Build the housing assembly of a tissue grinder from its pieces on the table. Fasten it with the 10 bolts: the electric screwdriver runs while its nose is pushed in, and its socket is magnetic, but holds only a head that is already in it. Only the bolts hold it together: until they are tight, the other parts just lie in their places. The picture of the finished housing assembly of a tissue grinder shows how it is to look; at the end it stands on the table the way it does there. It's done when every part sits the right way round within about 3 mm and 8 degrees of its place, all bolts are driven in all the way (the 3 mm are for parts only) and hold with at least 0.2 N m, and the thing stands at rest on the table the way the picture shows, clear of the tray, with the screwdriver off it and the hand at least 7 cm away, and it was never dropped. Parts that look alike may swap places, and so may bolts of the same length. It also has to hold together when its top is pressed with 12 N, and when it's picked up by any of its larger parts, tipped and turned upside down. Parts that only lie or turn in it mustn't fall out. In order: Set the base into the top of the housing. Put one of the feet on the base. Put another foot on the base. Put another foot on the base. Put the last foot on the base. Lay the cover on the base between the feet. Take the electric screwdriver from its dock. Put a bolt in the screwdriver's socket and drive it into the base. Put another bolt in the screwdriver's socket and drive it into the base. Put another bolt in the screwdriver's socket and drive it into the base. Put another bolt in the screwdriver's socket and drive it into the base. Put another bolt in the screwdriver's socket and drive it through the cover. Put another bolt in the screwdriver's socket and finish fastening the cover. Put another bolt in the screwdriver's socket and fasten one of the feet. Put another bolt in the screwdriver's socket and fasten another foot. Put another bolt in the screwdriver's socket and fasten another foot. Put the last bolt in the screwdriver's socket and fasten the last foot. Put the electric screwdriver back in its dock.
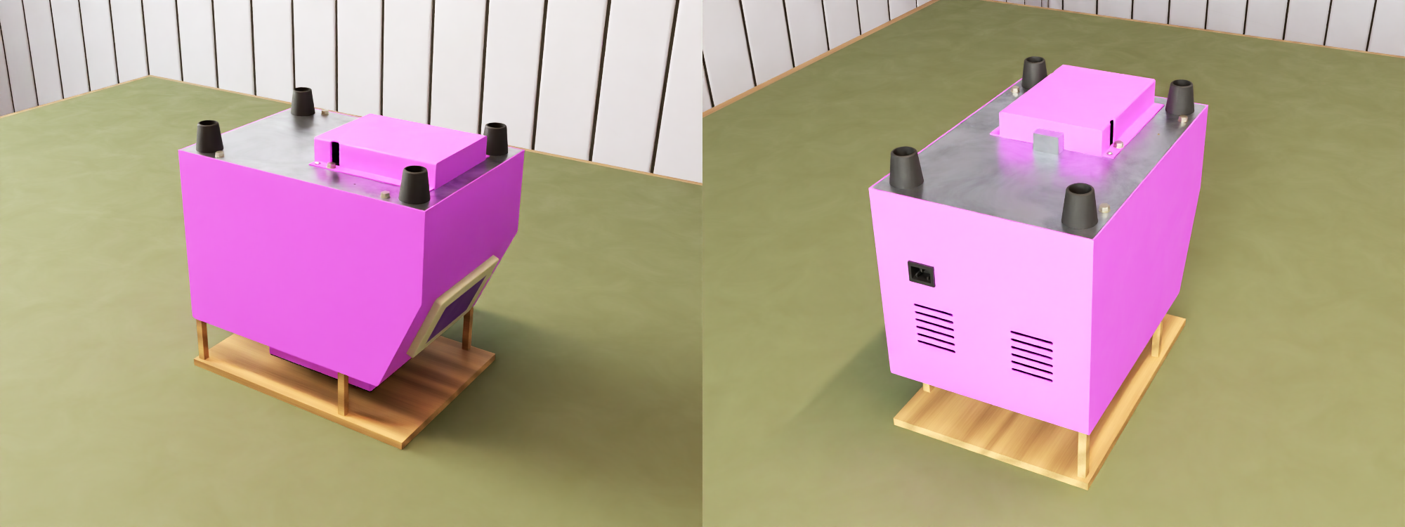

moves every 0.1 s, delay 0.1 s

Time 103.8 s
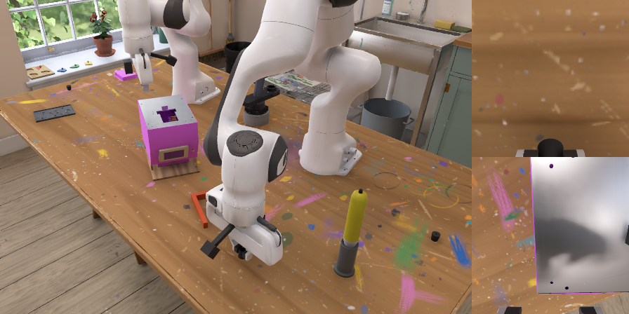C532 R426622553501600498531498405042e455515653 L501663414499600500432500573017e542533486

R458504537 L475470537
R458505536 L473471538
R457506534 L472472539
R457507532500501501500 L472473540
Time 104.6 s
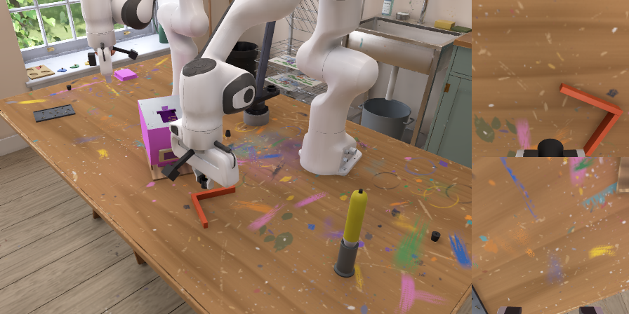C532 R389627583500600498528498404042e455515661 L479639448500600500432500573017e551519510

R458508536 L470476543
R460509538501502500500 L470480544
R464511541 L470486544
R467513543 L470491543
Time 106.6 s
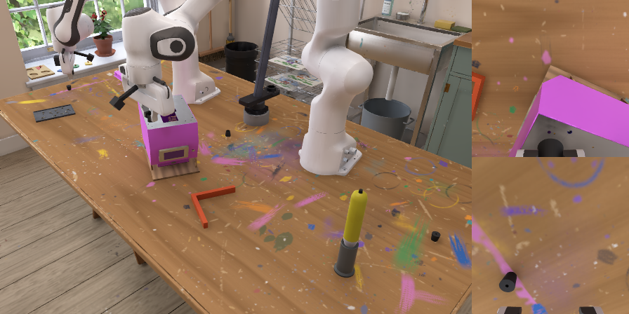C532 R322660673500600500523500403042e405528657 L439628507500600500432500573017e543520522

R475512524500501501500
R483508515
R491504507
hold
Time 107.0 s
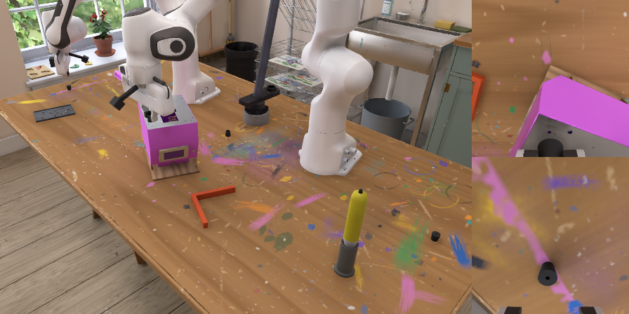C532 R313665682500600499522499403042e395535659 L439628507500600500432500573017e543520522

hold
R500500500
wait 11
L500502500
L500505500
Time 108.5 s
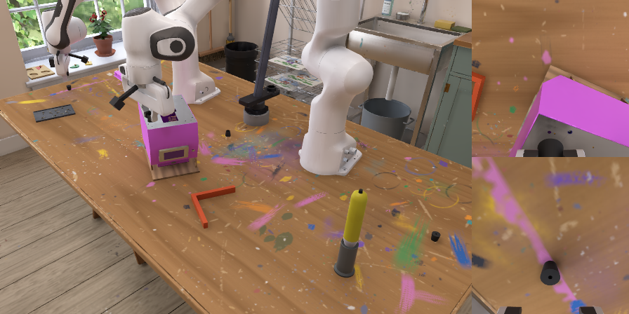C532 R312665682499600499522500403042e394535660 L439628507500600500432500573017e543520522

L500508499
L500509499
L501508499
L501505500
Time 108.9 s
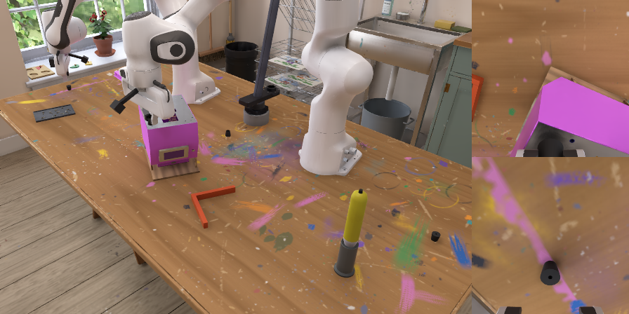C532 R312665682499600499522500403042e394535660 L439631507500600500432500573017e542521521

L500503500
hold
hold
hold
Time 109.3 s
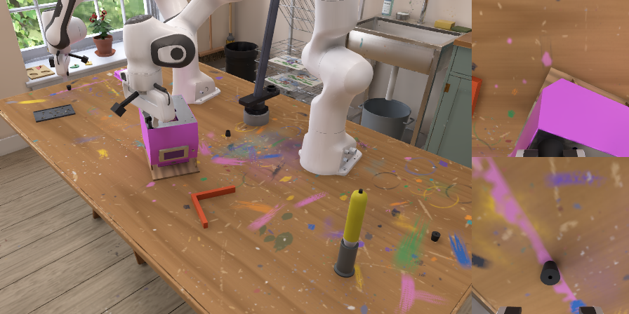C532 R312665682499600499522500403042e394535660 L440632507500600500432500573017e541521521

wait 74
R500502500 L500501500500500500515
R501507500 L500501500500500500513
R501513501
R500518502
R500517502
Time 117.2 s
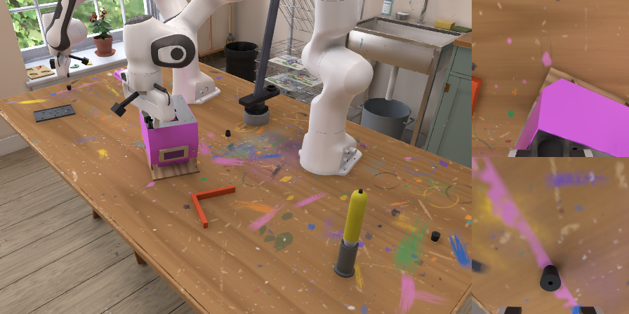C532 R313668683499600499522500402042e393537660 L440633507500600500432500573030e541521521

R500513500
R500508500 L499497500
R500508500 L499492500
R500507500 L500484500
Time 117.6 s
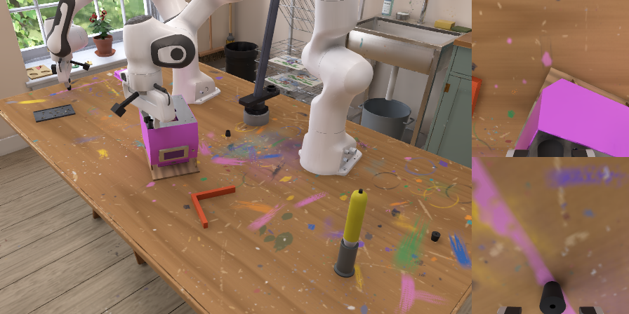C532 R313674683499600499522500403042e390540660 L439632507500600500432500573030e541521521

R500506499 L501474501
R500505499501500500460 L500470501
R500503499500500500460 L500473501
R500501499500500500460 L501483501
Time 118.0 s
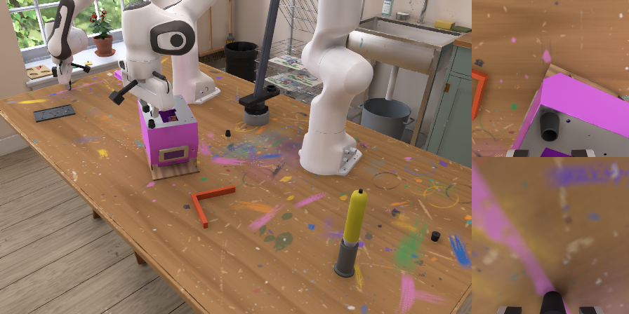C532 R312677683499600500522500402042e388542660 L439623507499600500432500573030e546519523

R500499501500501500460 L500492501
hold
hold
hold
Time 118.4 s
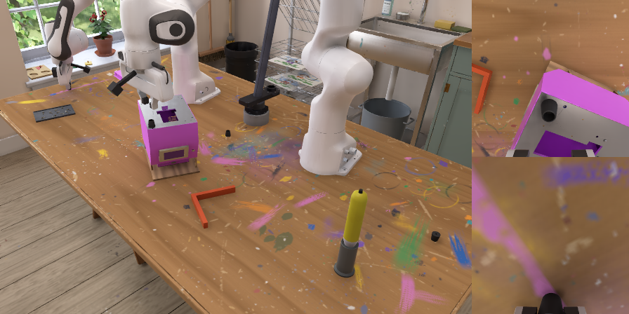C532 R312677683499600500521500402019e388542660 L440618508500600500432500573030e548518524

hold
hold
hold
hold
R500500500
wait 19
R500499499
R500496499
R500491499
R500483499
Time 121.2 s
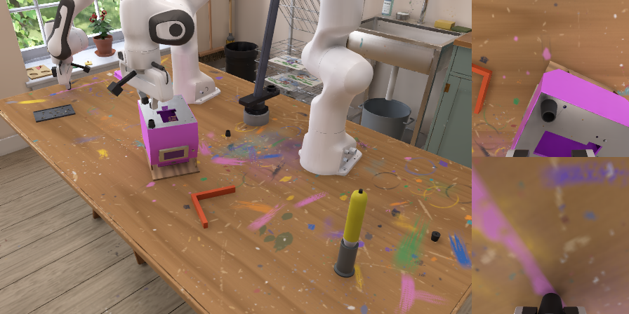C532 R313676682499600500521500402019e388542660 L440618508500600500432500573030e548518524

R502476497499500499500
R507471489498500498500
R513472479496500496500
R520477468495499494500
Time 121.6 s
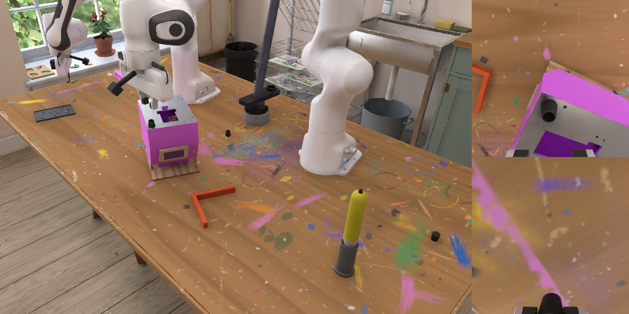C532 R315665679501600497521497402019e394536659 L440618508500600500432500573030e548518524

R525482462493499492500 L500500499
R528483457491500491500
R529480457491500491500
R529480455491500491500
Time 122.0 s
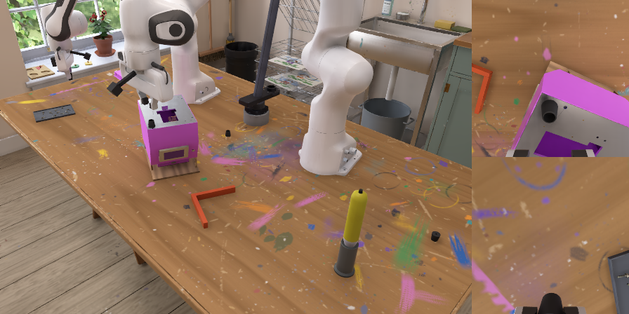C532 R325657663511598487520485403019e404528658 L440618507500600500432500573030e548518524

R529481453491500491500
R530481453491500491500 L500500501
R530480454491499491500
R529481454490499491500
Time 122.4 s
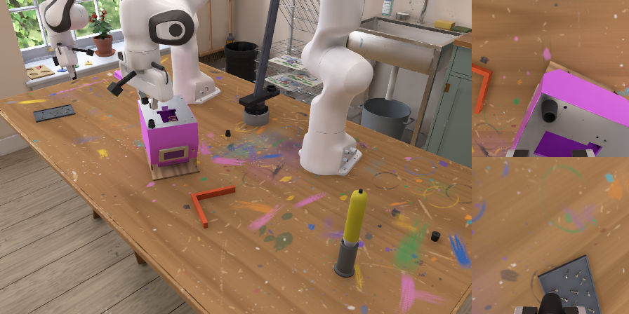C532 R338649643522594474518470406019e414523656 L440618507500600500432500573030e548518524

R528482454490500491500
R528481454490500491500
R530481454491500491500
R531483454491500491500
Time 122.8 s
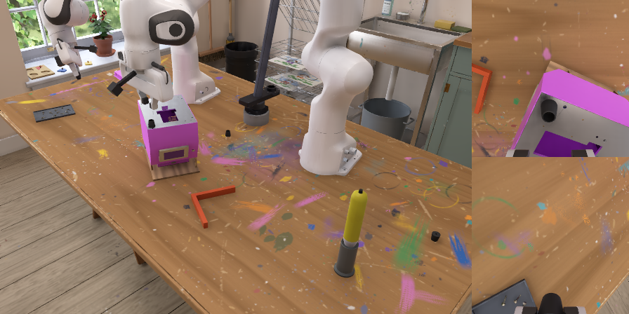C532 R350641623534586462514456412019e422520655 L440618508500600500432500573030e548518524

R531484454491500491500
R531484455490500491500
R532482454490500491500
R532482454491500491500
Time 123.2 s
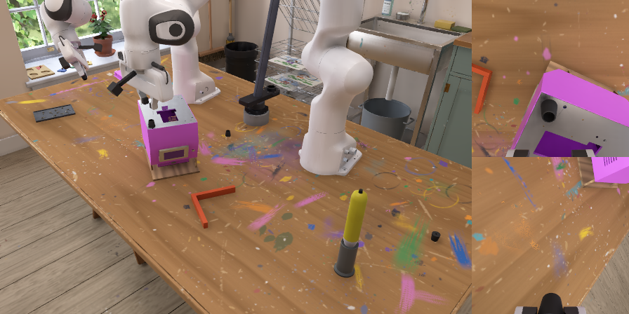C532 R363634604544575451507443418019e428518654 L440618508500600500432500573030e548518524

R531483454491499491500 L500500499501500501506
R529484456490500491500 L500498497503500504500
R528484457490500491500 L501495495508500507500
R528484456491500492500 L501491492515500514500
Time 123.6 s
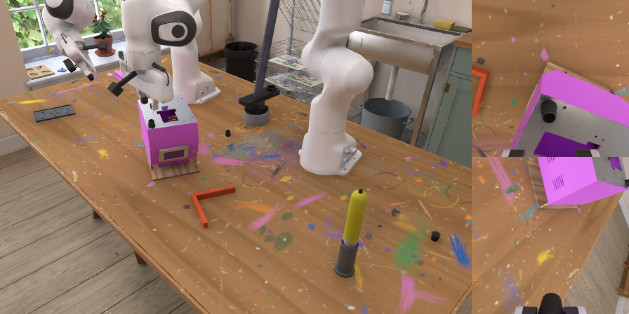C532 R376626584553562442500432427019e432517652 L440617507496600504432495573036e549518524

R529484455491500492500 L501488488521500519500
R528484456491500492500 L502485484524499523500
R526484457491501492500 L503486484526499525500
R526482456491501492500 L505485483528500526500
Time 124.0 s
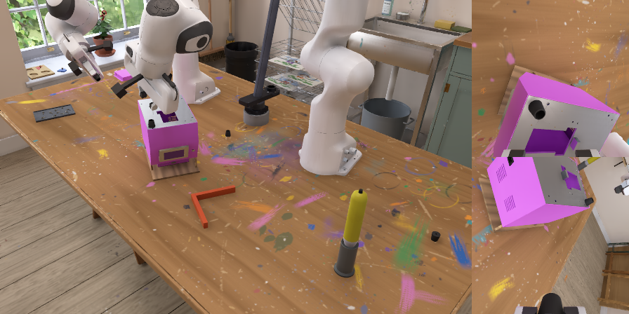C532 R387619566560548436492424436019e433517650 L440612502469589534440454565036e555516525

R528480455491500492500 L505483482530500527500
R529481455491500492500 L505481481531500529500
R529482456491501491500 L505481480532500529500
R528482456491501491500 L503480483529499527500
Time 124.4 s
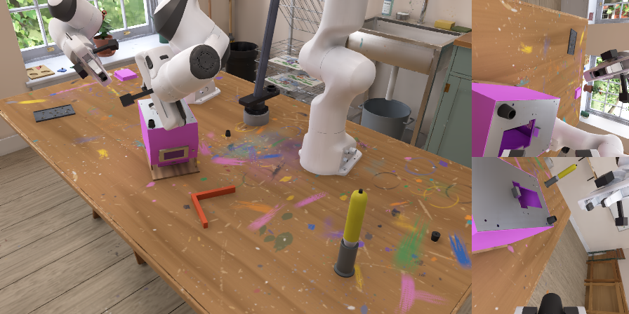C532 R399611547564532431483418446019e433518646 L442605494440547565468412535036e556517520

R528481457491501491500 L501481487526500524500
R530481456490500492500 L496485496519500518500
R530483456491500492500 L490493504513500511500
R527484459492501492500 L483496515507501506500
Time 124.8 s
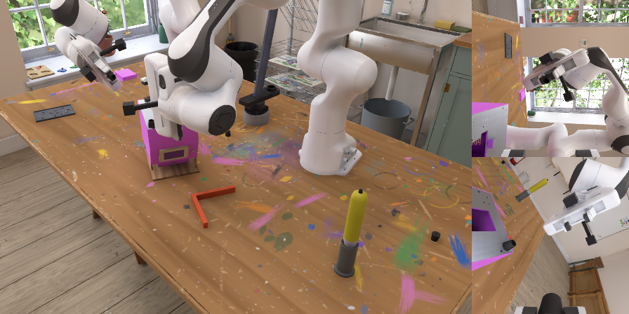C532 R412603528567515428473414457019e432519641 L441598491432505573497400504036e550519512

R522485463492501492500 L481501520
R516489472494501494500 L480501521
R510494482496501497500 L480501519
R504497491498501498500 L484500515
